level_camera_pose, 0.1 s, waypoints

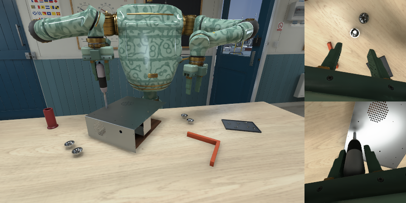R -211 113 597, 0 100 9, 100 0 4, 36. L 189 189 644, -2 100 4, 81 0 58, 54. Base. Camera 364, 0 35 94, 100 1 0
R447528399500600509600500504036 L547547411498600504581500558054 B500500500

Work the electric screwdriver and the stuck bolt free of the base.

R448528399498600508597500524036 L547547411498600503581500558054 B500500501
